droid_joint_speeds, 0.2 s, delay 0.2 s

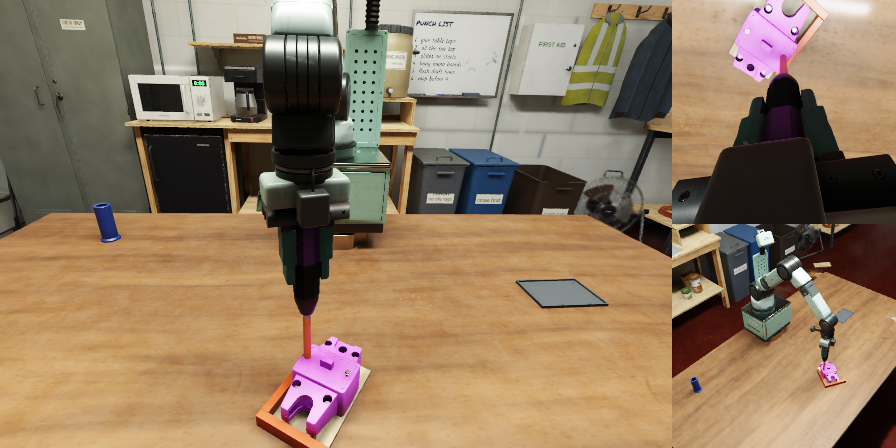R joints 10 40 8 96 -8 44 -15, 514 -68 963, 0 0 -100, 28 -96 0, 32. Camera 877 -56 1187, -91 6 -41, 5 100 3

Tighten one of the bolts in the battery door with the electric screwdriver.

[0.01, 0.01, 0.00, 0.01, 0.00, -0.01, -0.01, 1.00]
